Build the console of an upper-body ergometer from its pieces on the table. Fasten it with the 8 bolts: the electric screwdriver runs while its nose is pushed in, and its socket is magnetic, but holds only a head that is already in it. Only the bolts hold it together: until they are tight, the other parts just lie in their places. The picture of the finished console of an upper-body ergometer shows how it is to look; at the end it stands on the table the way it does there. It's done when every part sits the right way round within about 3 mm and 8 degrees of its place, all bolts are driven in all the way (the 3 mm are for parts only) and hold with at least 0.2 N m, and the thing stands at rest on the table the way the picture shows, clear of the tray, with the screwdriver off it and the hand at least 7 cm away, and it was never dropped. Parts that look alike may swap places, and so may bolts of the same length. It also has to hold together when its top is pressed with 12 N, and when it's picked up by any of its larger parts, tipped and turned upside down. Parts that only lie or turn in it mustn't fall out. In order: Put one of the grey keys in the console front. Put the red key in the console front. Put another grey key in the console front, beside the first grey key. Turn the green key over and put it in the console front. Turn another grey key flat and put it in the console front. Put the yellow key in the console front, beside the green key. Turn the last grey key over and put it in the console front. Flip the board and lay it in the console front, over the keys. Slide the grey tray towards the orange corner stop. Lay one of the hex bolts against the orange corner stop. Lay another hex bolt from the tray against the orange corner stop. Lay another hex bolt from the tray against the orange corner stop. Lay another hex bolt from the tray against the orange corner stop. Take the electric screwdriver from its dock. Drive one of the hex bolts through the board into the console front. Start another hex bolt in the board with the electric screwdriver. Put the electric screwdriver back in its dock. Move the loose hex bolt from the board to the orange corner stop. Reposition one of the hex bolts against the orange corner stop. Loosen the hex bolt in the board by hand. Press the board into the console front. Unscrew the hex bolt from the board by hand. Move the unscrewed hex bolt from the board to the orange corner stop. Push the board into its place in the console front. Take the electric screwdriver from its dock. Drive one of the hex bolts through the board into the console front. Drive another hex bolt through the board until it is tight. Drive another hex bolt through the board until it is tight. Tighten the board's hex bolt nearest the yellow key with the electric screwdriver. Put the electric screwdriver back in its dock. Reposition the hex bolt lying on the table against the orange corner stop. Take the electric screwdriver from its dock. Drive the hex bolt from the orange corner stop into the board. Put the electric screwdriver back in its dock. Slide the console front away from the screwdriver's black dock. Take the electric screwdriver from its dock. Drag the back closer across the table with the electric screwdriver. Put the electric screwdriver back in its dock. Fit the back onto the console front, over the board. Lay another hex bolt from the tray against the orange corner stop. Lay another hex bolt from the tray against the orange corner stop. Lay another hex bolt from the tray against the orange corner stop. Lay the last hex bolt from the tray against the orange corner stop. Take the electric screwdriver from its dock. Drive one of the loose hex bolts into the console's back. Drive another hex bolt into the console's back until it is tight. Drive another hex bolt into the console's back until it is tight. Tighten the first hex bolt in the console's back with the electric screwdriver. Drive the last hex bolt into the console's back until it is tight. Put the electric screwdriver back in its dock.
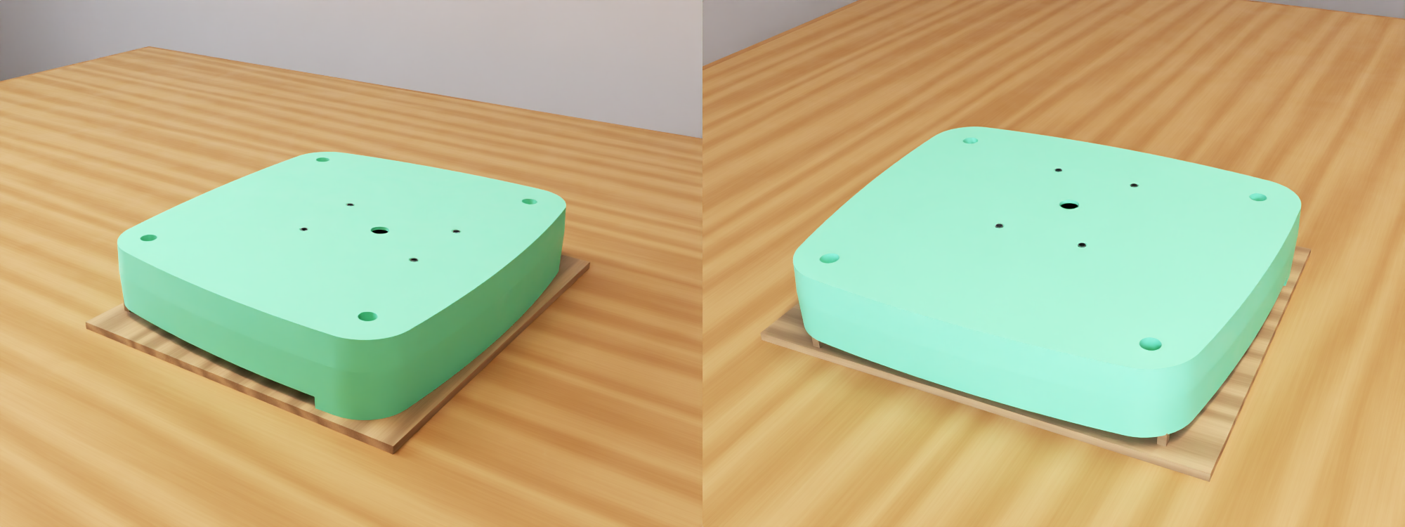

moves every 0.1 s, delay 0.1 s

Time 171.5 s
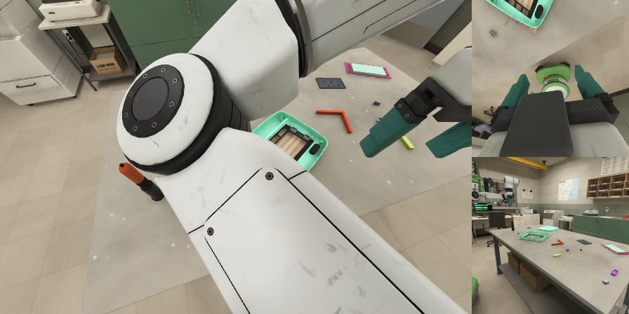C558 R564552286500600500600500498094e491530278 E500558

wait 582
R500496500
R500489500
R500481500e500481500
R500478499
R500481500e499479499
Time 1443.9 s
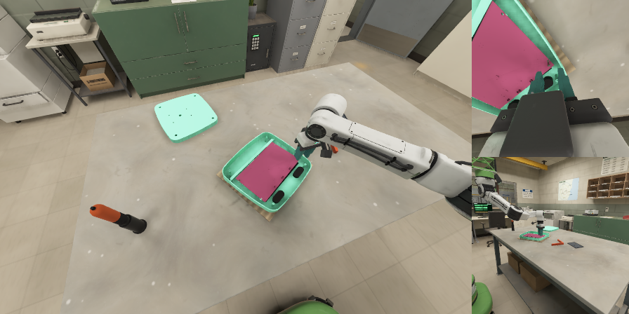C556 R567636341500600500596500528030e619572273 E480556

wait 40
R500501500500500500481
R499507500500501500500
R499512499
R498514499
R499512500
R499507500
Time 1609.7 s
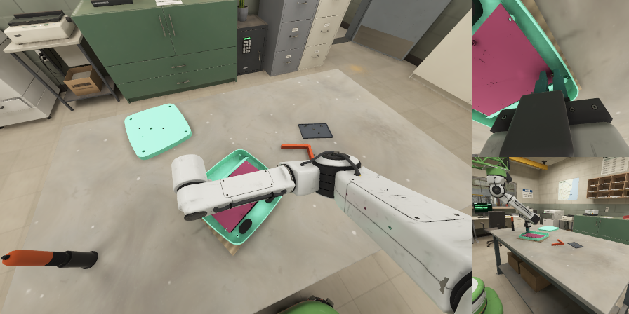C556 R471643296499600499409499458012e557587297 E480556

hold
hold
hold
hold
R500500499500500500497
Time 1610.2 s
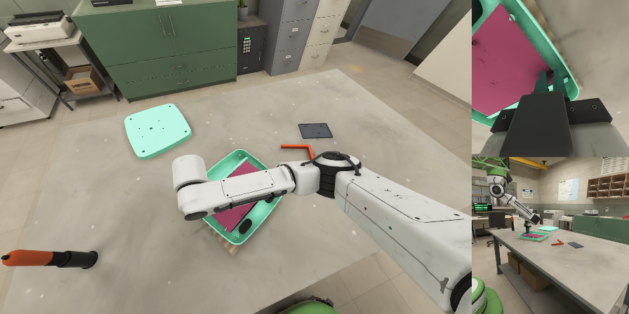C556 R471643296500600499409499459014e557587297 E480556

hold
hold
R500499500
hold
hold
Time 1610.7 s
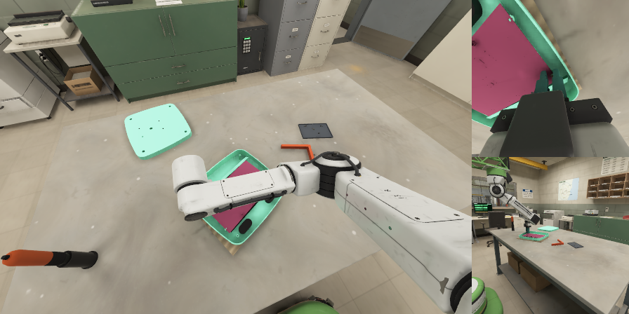C556 R471643296499600499409499459011e557587297 E480556

hold
hold
hold
hold
hold
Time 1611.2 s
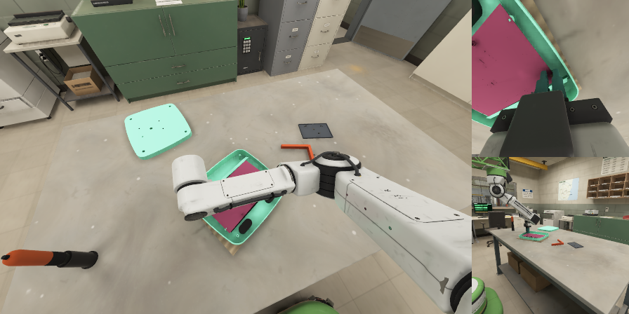C556 R471643296499600499409499459012e557587297 E480556

hold
hold
hold
hold
hold
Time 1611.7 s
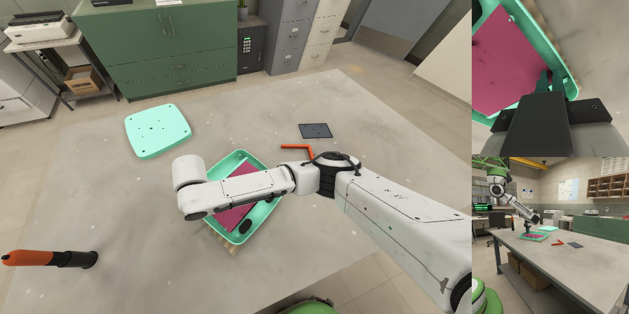C556 R471643296499600499409499459012e557587297 E480556

hold
hold
hold
hold
hold
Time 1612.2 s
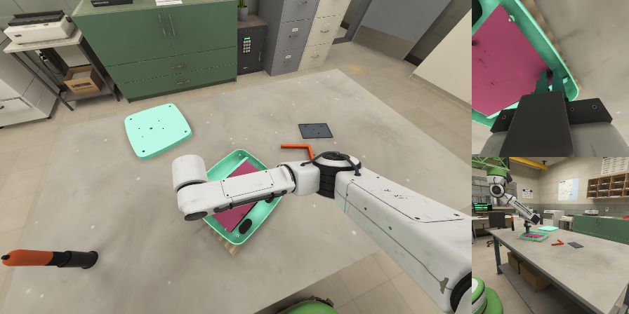C556 R471643296499600499409499459012e557587297 E480556

hold
hold
hold
hold
hold
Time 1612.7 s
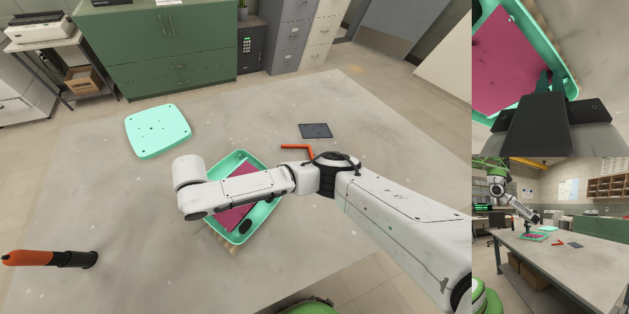C556 R471643296499600499409499459012e557587297 E480556

hold
hold
hold
hold
hold
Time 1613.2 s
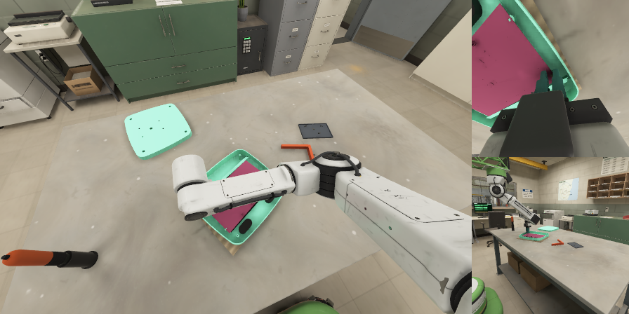C556 R471643296499600499409499459012e557587297 E480556

hold
hold
hold
hold
hold
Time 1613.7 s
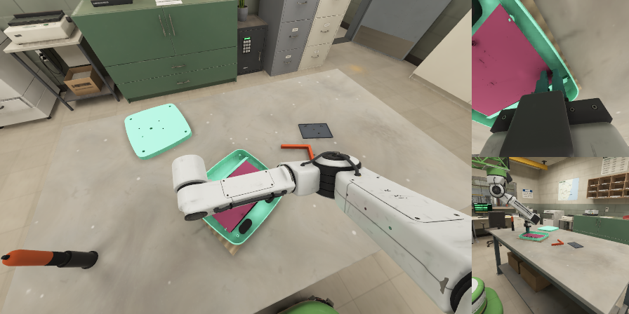C556 R471643296499600499409499459012e557587297 E480556

hold
hold
hold
hold
hold
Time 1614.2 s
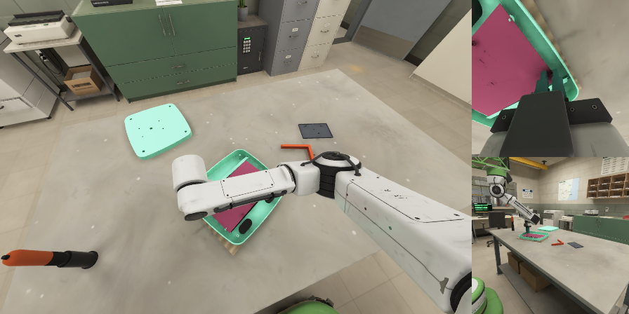C556 R471643296499600499409499459012e557587297 E480556

hold
hold
hold
hold
hold
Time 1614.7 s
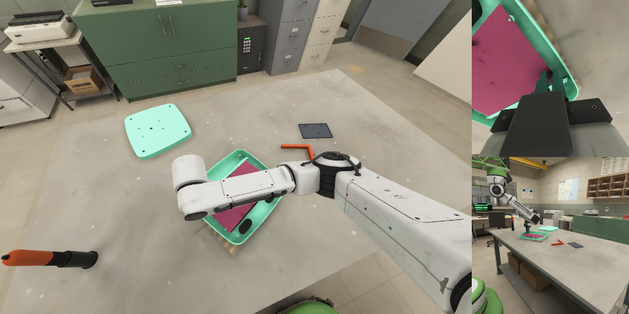C556 R471643296499600499409499459012e557587297 E480556

hold
hold
hold
hold
hold
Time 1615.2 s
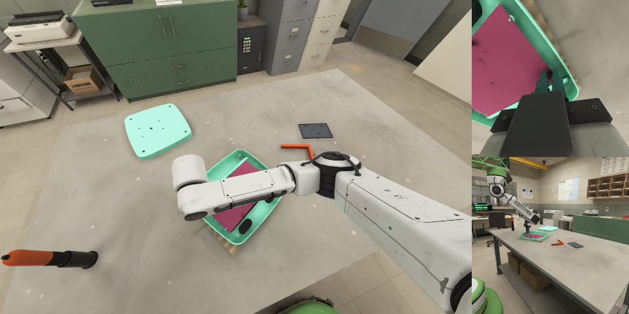C556 R471643296499600499409499459012e557587297 E480556

hold
hold
hold
hold
hold
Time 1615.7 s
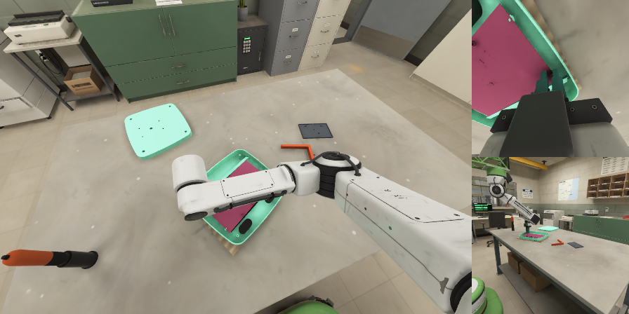C556 R471643296499600499409499459012e557587297 E480556

hold
hold
hold
R501496500
R501485500
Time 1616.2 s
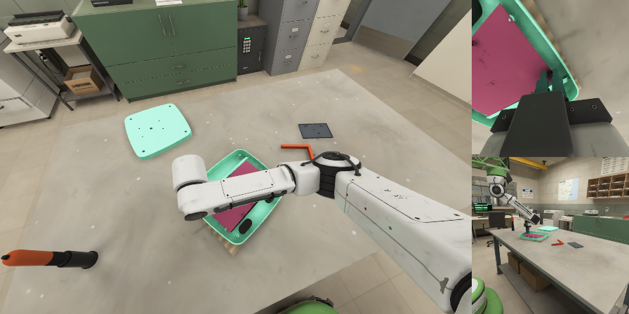C556 R471643296499600499409499459012e557587297 E480556

R503477501500504499512
R508479500500515500500e505494504
R513486500500525500500e512494504
R516493501500531500500e516491505
R517498502500533499500e516496501
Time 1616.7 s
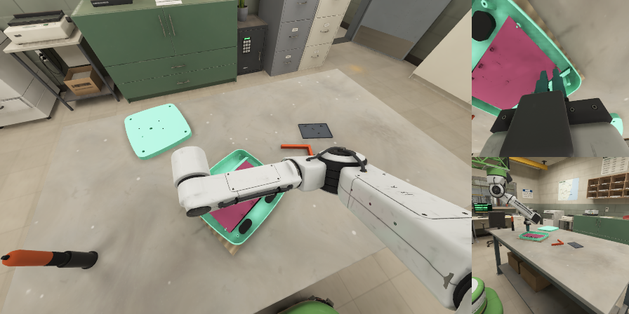C556 R475634296499600500402499483021e561584299 E480556

R518500501500534499500e517495501
R518500501500534500500e517500498
R518499502500534500500e518501496
R518499501499534500500e518500496
R518498501500533500500e518497498
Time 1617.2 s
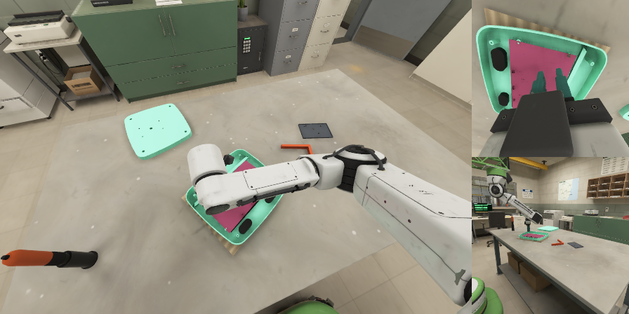C556 R484634297500600500410500543024e571583298 E480556

R519499501500533500500e519496498
R519499502500534499500
R518499502500534499500e517498495
R517500500500534500500e517498496
R517500501500534500500e518493499
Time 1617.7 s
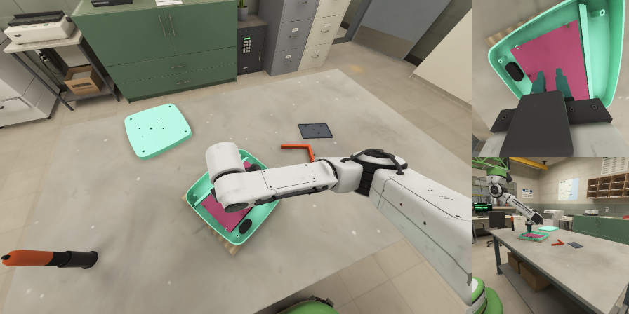C556 R494634298500600500450500587024e580582295 E480556

R517501501499534500500e517499494
R518500501500534500500
R519500501500534500500e517502490
R518499501500533500500e517499492
R518499502500533500500e516499492
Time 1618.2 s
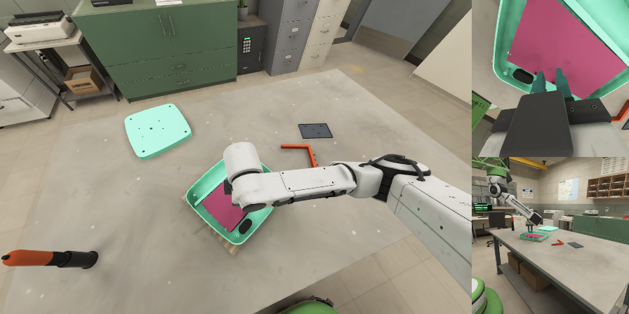C556 R502634298499600500504500600024e588583292 E480556

R517499501500533500500e516498493
R517500501500533499500
R515500501500529499500e512504488
R511500501500522500500e511497494
R508500501500514500500e509491502
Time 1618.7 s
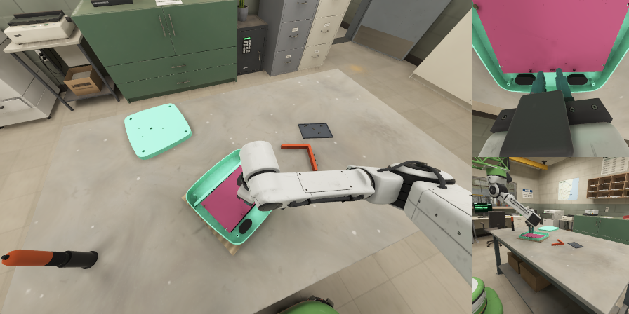C556 R511634299500600500558500582024e595584286 E480556

R504500500499507500500
hold
hold
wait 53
R500500500500500500496
R500505499
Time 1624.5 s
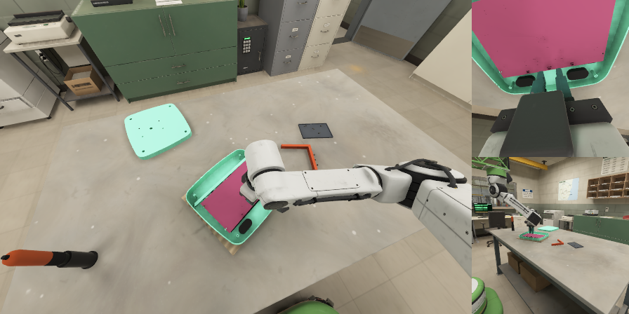C556 R513634299500600499568501573024e598581287 E480556

R499512498501499500500
R499515499501499500506
R499515500
R500513500
R500510499
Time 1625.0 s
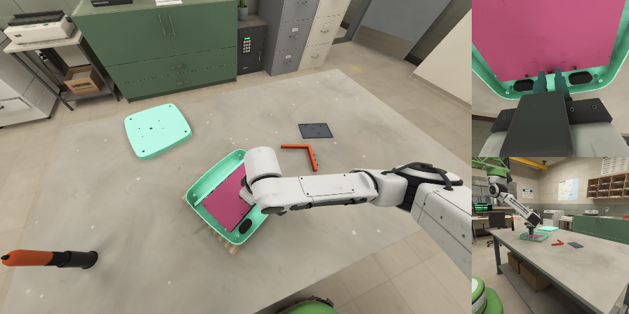C556 R512640299500600500567500574020e597584285 E480556

R500506499
hold
hold
R500500500
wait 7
R500500500
R500502500
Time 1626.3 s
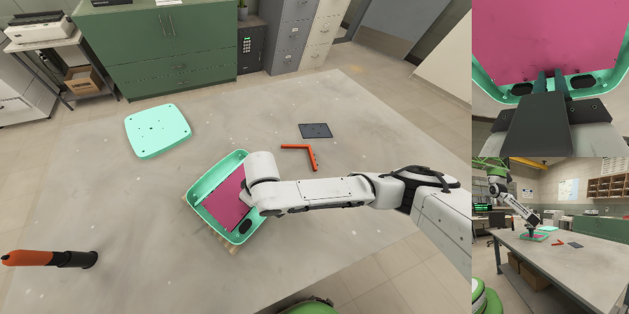C556 R512643298500600500567500574020e597584285 E480556

R500504500
R500505500
R501505500
R500500500
hold
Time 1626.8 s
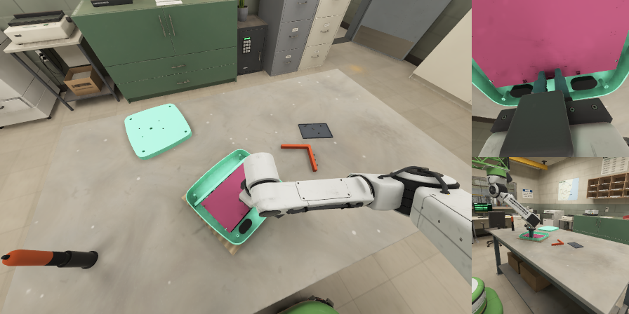C556 R512644299500600500567500574020e597585284 E480556

hold
hold
hold
hold
hold
R501500500500500500481
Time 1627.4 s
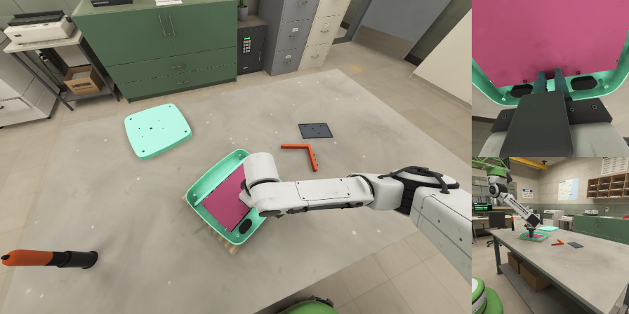C556 R512644298500600500567500574020e597585284 E480556

hold
hold
hold
hold
hold
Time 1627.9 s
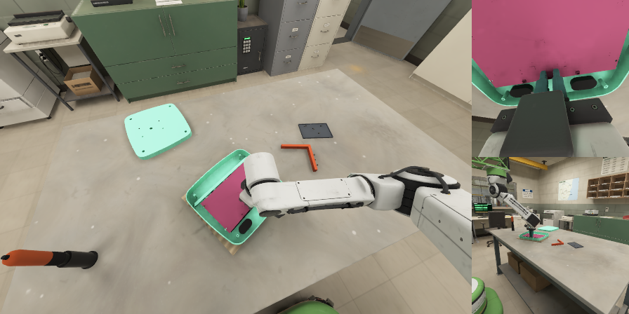C556 R512644298500600500567500574011e597585284 E480556

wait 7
R501499500
R501498500
R500498499500501500500
R500498498
R500498497500502500500
R501498497
hold
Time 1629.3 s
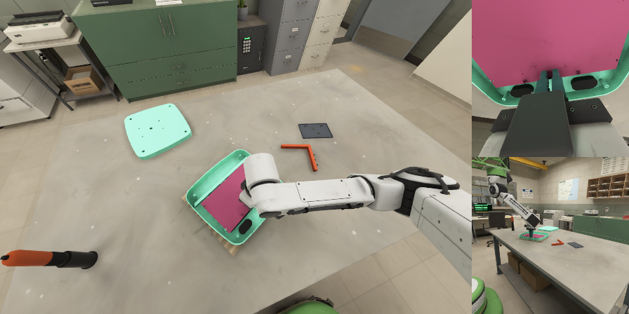C556 R512644298500600500568500573011e597585284 E480556

hold
R500498499
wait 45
R500498499500500500514
R500498499500500500507
hold
hold
hold
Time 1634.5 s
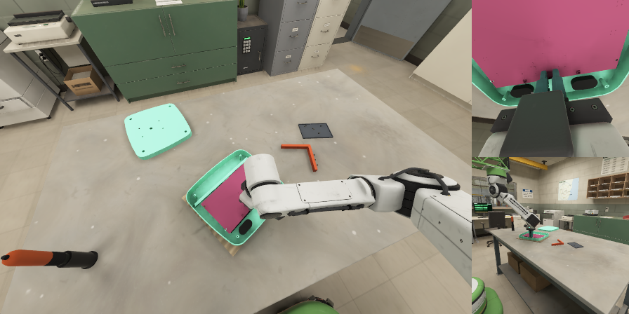C556 R513644297499600501568500573016e597585283 E480556

hold
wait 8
R500498500
R500488500
R501478500500497500540
R504481501500486500540
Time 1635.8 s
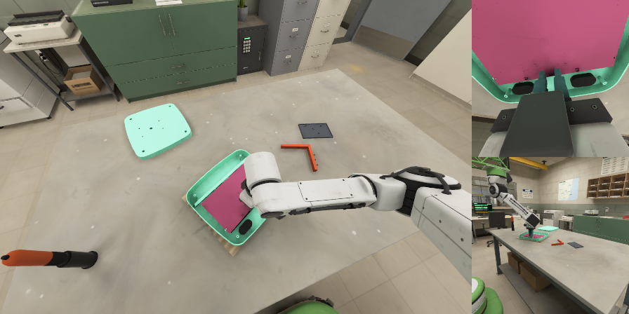C556 R513639297499600501567500574018e598584285 E480556

R508490502499474499540
R511497504499467499540
R511498504500465500540
R511499504500465500540
R511499503500465500540
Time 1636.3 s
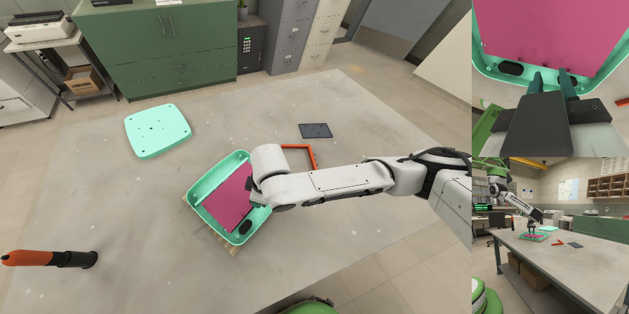C556 R518636299500600500518500598044e603571291 E480556

R512500503500465500538
R512499503500465500500
R512499503499466500500
R512499503499466500500
R512500503500466500500e506472507
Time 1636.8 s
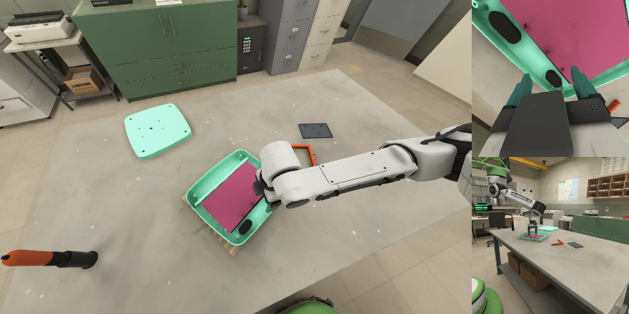C556 R523636300500600500463500593082e606561294 E480556

R511500503500468500500
R509499502500475500500
R506499501500483500500
R503499500500491500500
R501500500
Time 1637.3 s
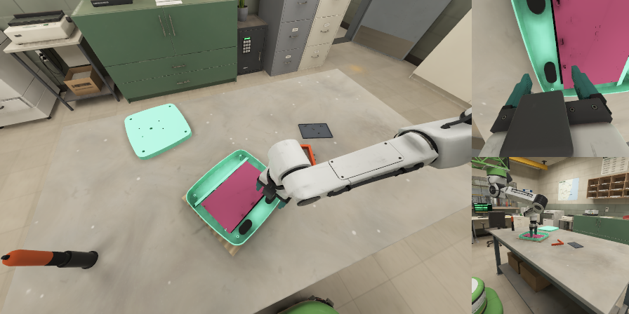C556 R528636302500600500425500567082e609549296 E480556

hold
hold
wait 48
R500500500500500500503
R500506500
R500513501
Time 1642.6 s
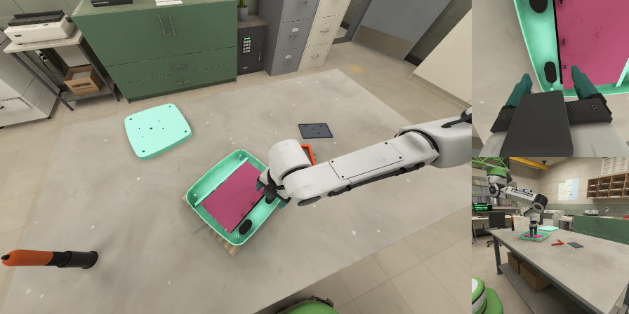C556 R528636302500600500425500567082e609549296 E480556

R500516501
R501514501500500501503
R500508500500500501495
hold
hold
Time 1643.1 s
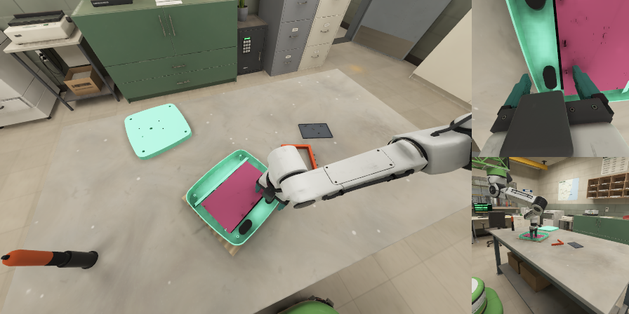C556 R528643302499600500425500567085e608554295 E480556

R501500500500500500505
hold
R500500500
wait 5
R500501500
R500502500
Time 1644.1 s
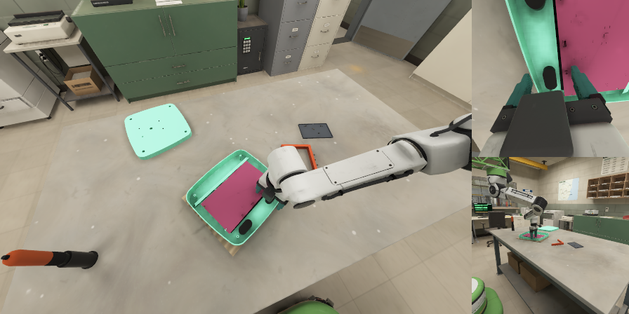C556 R528643302499600500426500567080e608554295 E480556

R500503500
R500503500
R500504500
R500500500
hold
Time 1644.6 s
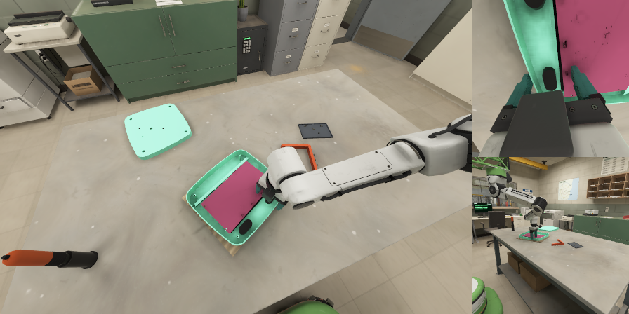C556 R528644302499600500425499567080e608554295 E480556

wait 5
R500499499
hold
hold
R500499500
hold
hold
hold
hold
R500500500500500500490
hold
hold
hold
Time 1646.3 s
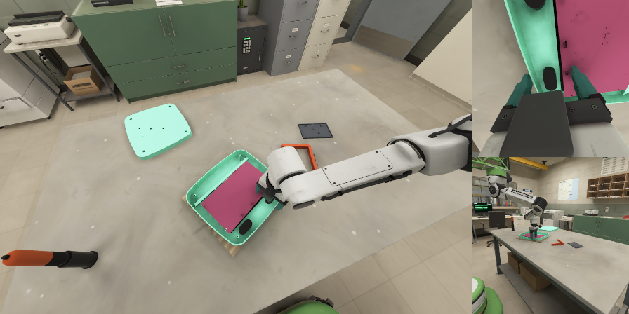C556 R528644302499600500425500567080e608554295 E480556

hold
hold
hold
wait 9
R500499499500500500496
hold
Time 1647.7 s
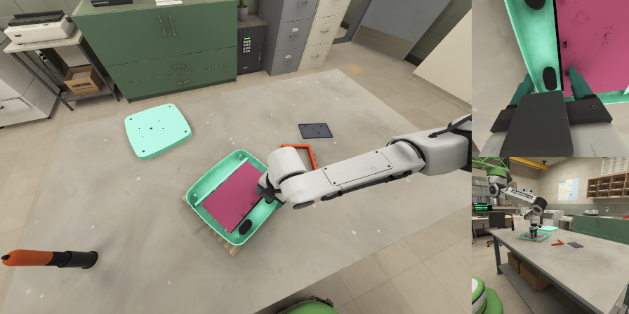C556 R528644302499600500425500567070e608554295 E480556

R500500500
R500500500500500500507
hold
hold
hold
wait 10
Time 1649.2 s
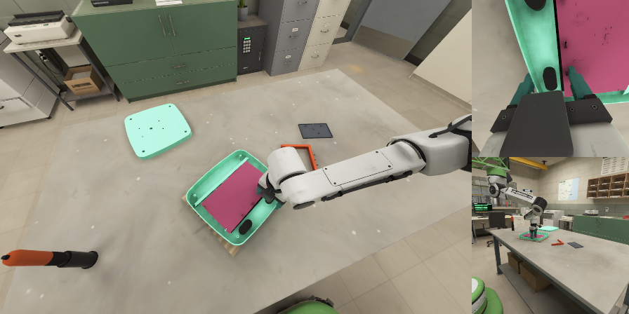C556 R528644302499600500425500567070e608554295 E480556

hold
hold
hold
hold
hold
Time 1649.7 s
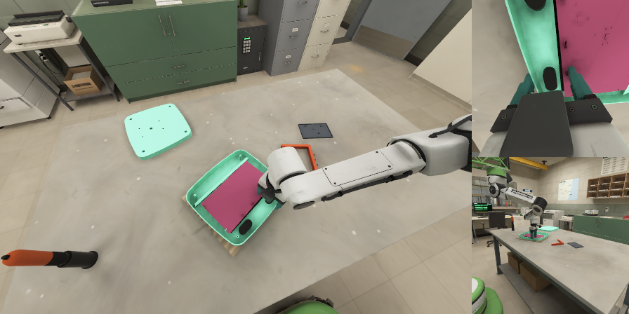C556 R528644302499600500425500567070e608554295 E480556

hold
hold
hold
hold
hold
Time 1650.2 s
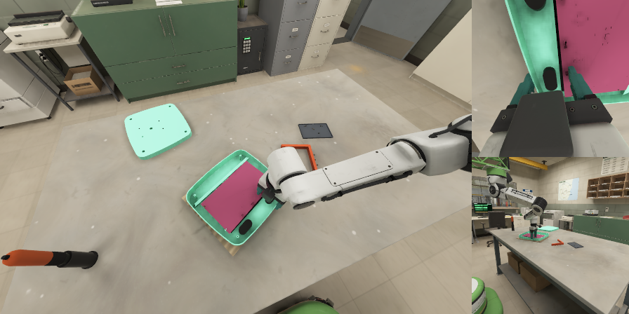C556 R528644302499600500425500567070e608554295 E480556

hold
hold
hold
hold
hold
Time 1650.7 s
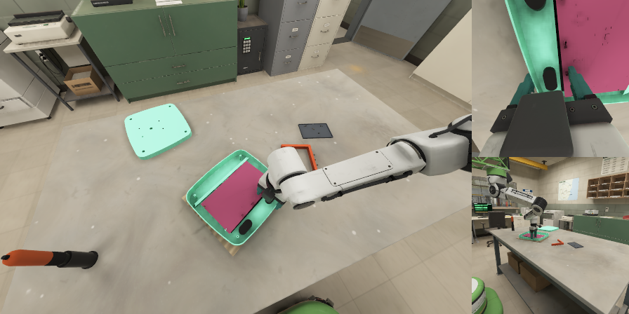C556 R528644302499600500425500567070e608554295 E480556

hold
hold
hold
hold
hold
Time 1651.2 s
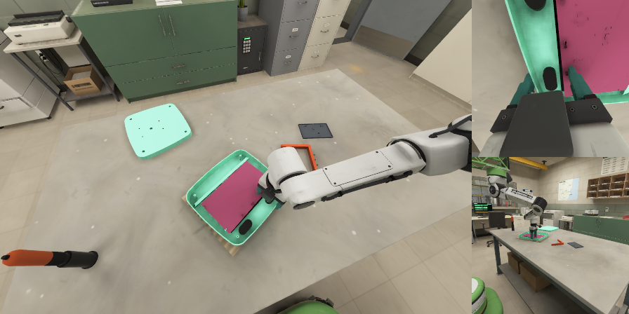C556 R528644302499600500425499567070e608554295 E480556

hold
hold
hold
hold
hold
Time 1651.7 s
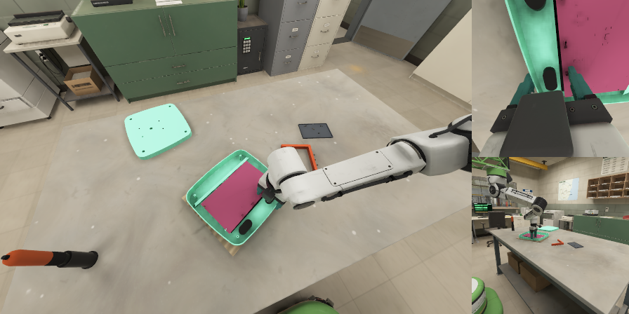C556 R528644302499600500425499567070e608554295 E480556

hold
hold
hold
hold
hold
